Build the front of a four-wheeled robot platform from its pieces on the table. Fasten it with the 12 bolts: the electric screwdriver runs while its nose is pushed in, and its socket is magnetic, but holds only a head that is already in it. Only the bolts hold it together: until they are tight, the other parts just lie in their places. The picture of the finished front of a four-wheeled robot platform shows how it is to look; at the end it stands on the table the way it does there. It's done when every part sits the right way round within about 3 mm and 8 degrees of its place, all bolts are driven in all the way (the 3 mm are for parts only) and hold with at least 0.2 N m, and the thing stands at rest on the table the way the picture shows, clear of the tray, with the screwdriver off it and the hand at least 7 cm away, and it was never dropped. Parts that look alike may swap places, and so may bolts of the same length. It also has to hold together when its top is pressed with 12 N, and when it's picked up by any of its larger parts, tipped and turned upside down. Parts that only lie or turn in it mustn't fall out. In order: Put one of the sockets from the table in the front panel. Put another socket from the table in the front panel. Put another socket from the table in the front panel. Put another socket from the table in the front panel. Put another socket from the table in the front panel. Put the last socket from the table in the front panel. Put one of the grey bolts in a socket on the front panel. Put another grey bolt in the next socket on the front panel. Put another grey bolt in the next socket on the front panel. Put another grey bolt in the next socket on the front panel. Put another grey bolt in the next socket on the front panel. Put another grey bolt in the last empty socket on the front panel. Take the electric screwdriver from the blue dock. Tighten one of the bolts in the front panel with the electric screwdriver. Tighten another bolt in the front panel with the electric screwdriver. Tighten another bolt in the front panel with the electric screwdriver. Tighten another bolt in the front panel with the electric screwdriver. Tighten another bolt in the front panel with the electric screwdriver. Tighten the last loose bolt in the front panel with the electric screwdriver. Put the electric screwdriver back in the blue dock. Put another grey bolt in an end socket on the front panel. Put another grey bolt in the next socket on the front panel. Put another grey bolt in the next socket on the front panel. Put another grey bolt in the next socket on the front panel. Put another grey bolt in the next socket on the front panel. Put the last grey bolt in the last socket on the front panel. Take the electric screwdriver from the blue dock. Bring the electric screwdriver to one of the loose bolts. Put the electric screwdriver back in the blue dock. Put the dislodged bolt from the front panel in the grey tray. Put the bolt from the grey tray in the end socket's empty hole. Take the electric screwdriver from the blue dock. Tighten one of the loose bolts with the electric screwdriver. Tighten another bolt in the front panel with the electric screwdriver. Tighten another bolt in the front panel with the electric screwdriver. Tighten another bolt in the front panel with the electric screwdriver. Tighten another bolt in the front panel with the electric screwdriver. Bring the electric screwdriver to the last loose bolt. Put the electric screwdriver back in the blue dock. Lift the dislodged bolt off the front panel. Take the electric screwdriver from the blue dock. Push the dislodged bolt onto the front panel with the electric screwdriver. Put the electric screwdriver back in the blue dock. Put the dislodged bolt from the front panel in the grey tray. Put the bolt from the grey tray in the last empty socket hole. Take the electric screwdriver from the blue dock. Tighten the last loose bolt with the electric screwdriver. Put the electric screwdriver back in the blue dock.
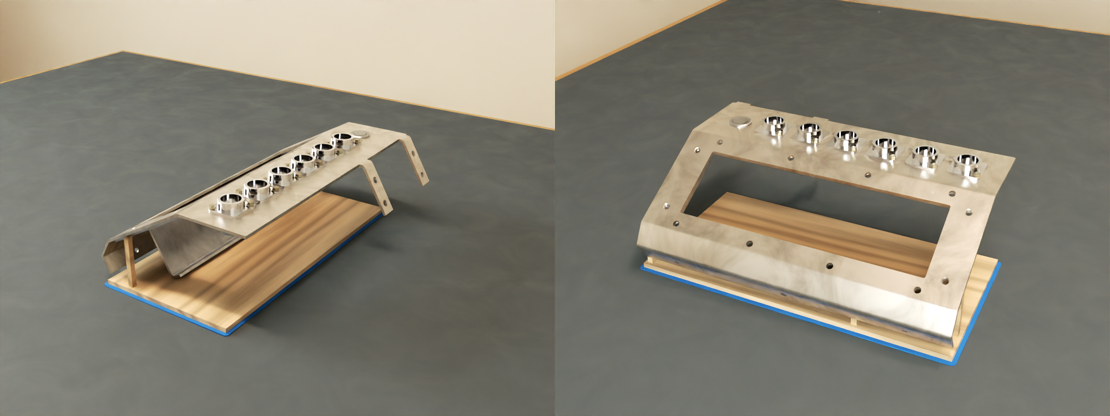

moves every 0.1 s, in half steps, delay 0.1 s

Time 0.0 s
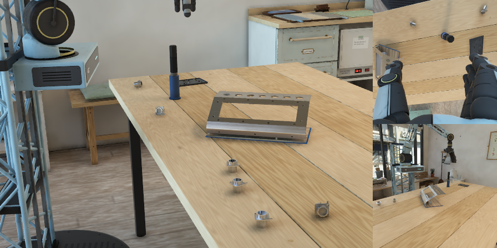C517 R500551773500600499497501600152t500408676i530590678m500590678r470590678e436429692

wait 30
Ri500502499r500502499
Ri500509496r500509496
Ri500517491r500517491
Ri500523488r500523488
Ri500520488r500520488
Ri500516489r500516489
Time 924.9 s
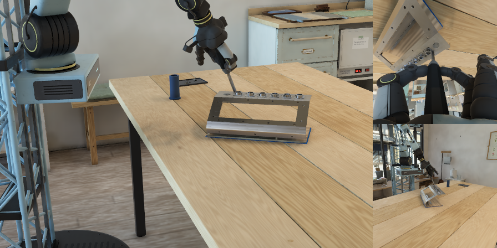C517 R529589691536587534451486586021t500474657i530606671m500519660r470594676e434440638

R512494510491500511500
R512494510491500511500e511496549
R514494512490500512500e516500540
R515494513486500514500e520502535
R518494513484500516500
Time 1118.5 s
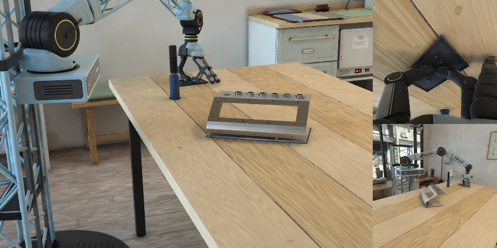C517 R503640856496599488589498454000t500487658i530618663m500510660r470619661e459520771

hold
Ri500499501
Ri500498502
hold
Ri500499500
hold
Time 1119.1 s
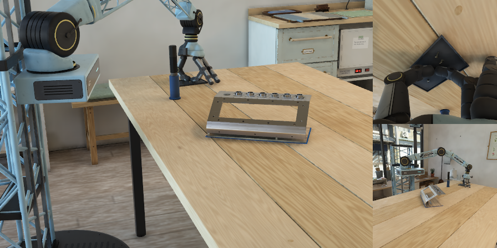C517 R503640856496599488589498454000t500487658i530618663m500510660r470614665e459520771

hold
Ri500496503
hold
hold
hold
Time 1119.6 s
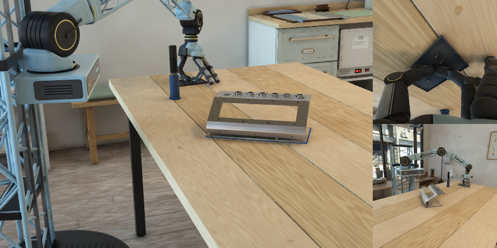C517 R503640856496599488589498454000t500487658i530617663m500510660r470614665e459520771

hold
hold
hold
hold
Rm500498499
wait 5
R498494499502496501500
R498486499504488498500
R499480494511474493500
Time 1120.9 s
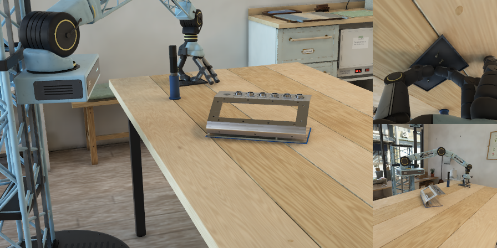C517 R503639856496599489590498456000t500487658i530615665m500510660r470614665e458520771

R497482487519454490500e506422461
R495486481523442488500
R498490475529434490500
R498496475533430491500
R502500470531436494500
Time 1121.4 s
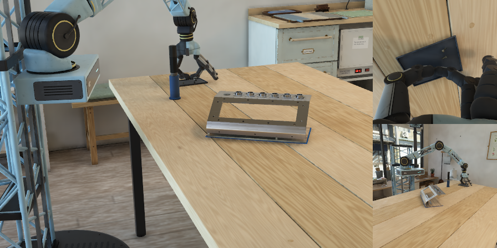C517 R502636852506599510600494503000t500487658i530614666m500510660r470614665e461501760

R499504470527446499500
R499506476517464501500
R501510483
R499508494503498503500
R503506497
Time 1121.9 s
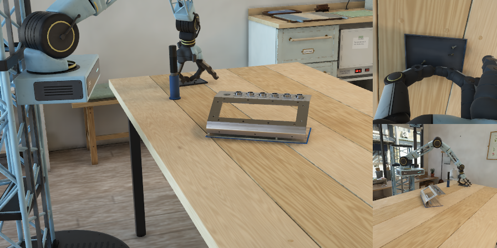C517 R502637847501596527593489536000t500487658i530614666m500509660r470614665e474495745

hold
hold
hold
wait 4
R500502497t500502500i500499501r500499501
R500504497i500498501r500498502
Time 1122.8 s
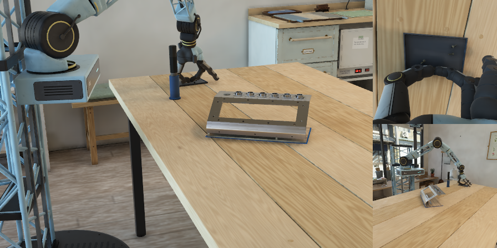C517 R502638847500596528593490535000t500487658i530614666m500509660r470614665e475495744

R501504496m500498499r500497502
R501504496i500498501m500497498r500499501
R502502494i500499501r500501499
Rr500500499
R501498496r500501499
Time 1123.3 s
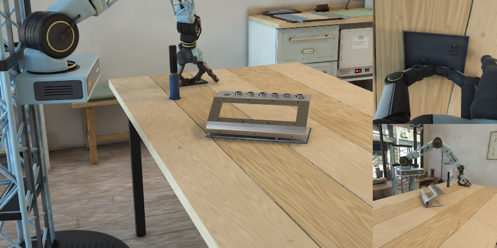C517 R502639846500596528593490535000t500487658i530611667m500510660r470613667e475496744

R501498496r500498501
R503498497i500499500
R504498498
R504498498
hold
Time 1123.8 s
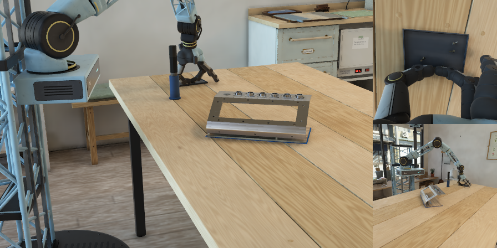C517 R503639845500596528593490535000t500487658i530610668m500510660r470611667e476495743

R501498498t500502499
R500498497m500497499
R501498496
R503498497
R503498497
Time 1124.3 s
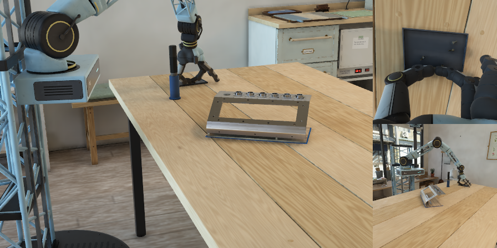C517 R503638845500596528593490535000t500487658i530610668m500510660r470611667e476495743

hold
hold
R500496500
R501494498
R500492497
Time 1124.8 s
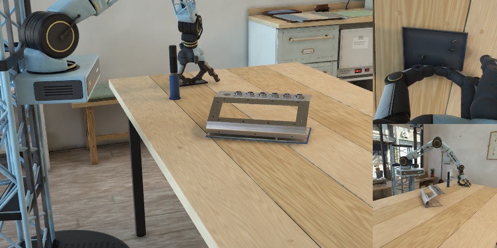C517 R504638844500596528593490535000t500487658i530610668m500509660r470611667e476495742

R497490500
R496484505
R493484512
R490486518t500502499
R490492518
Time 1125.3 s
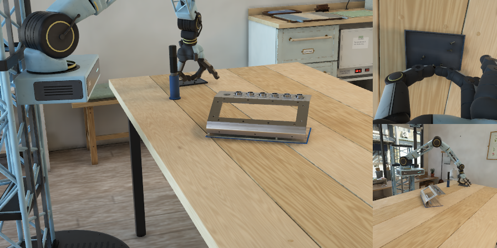C517 R503635845500596528593490535000t500488658i530610668m500509660r470611667e475493742

R494496513
R496498507
hold
hold
hold
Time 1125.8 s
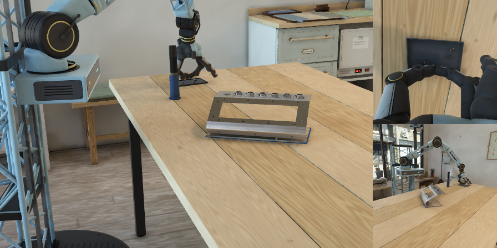C517 R501634848500596528593490535000t500488658i530610668m500509660r470611667e474493744

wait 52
R502494494
R507480482
R514464465e511470465
R526454441
R536448423
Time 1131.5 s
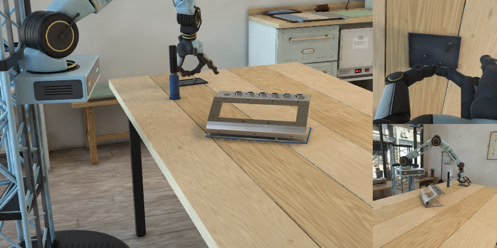C517 R504629843500596528593489535000t500488658i530610668m500509660r470611667e474490740

R539446416498500499500
R538446417
R538450417498502499500
R539452416497502497500
R537450416
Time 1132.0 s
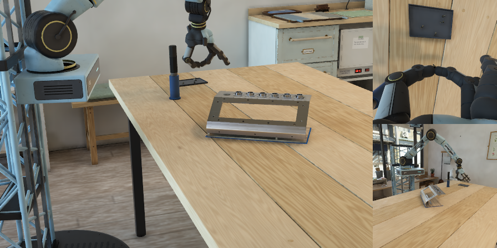C517 R514615821503596528593488534000t500488658i530610668m500509660r470611667e476476722

R538450414496500499500
R540454411497502497500e495464431
R539460413497502497500
R540470408497502497500
R543478405495500496500
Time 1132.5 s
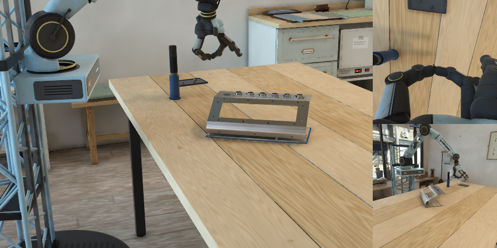C517 R525602797506596526593485533000t500488658i530610668m500509660r470611667e474465703

R542488403495500496500
R544494404498502496500
R544498407498502496500
R543500408495502496500
R540500408495502496500
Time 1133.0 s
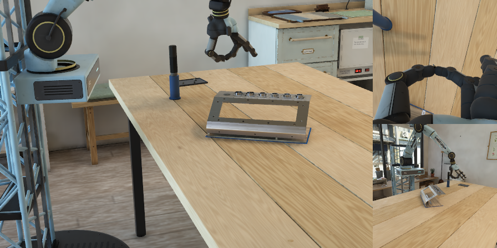C517 R537600772510597524593482533000t500488658i530610668m500509660r470611667e473459688

R538502404498502496500
R541504401498502496500e502496444
R542504403495502496500
R541502404495502496500
R541498404498502496500
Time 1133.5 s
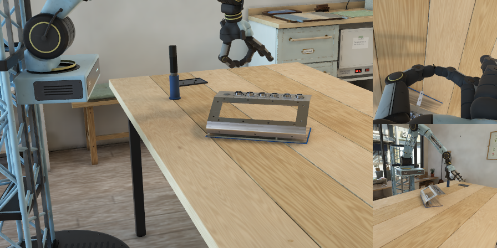C517 R548601746514597521593480532000t500488658i530610668m500509660r470611667e473458675

R542498403498502496500
R542502403498502496500
R543504405497502497500
R543504405497502497500e507510448
R543504408498502496500
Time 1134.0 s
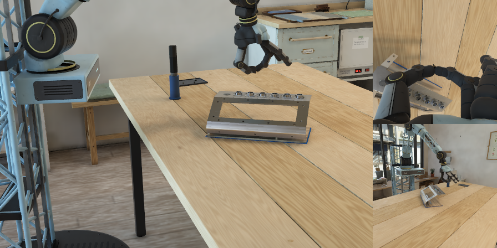C517 R560601720517597519592477531000t500488658i530610668m500509660r470611667e473458661

R543506408498502496500
R543506405
R542506403498500499500
R542504400
R538504404
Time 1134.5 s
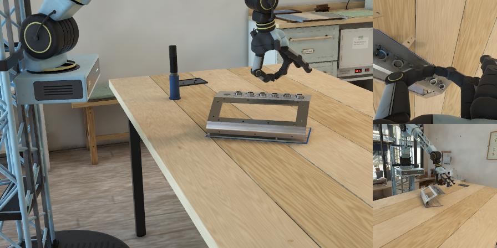C517 R572603694520596518592476531000t500488658i530610668m500509660r470611667e476462647

R538510411
R532518425
R522522448
R510520472
R503512490
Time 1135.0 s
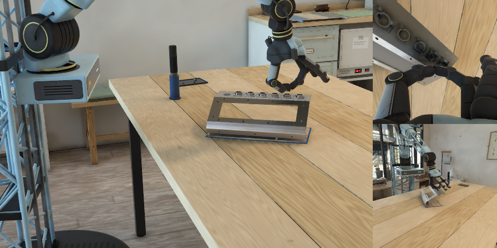C517 R580607675519596518592476531000t500488658i530610668m500509660r470611667e479469635

hold
hold
hold
hold
hold
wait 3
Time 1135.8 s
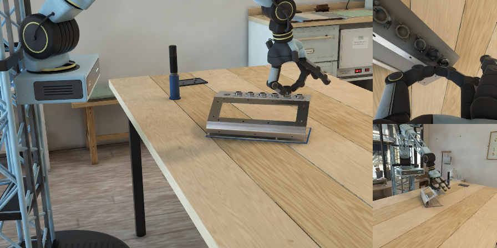C517 R580608674520596518592475530000t500488658i530610668m500509660r470611667e479469634

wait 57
R500500503
R503504505e505506494
R504510508
R503512505
R502510504
R500506503
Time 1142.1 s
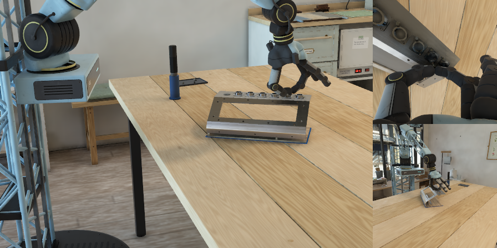C517 R581610676520596518592476531000t500488658i530610668m500509660r470611667e481471634

R499504502
hold
R500500500
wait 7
R499502502
R499504502
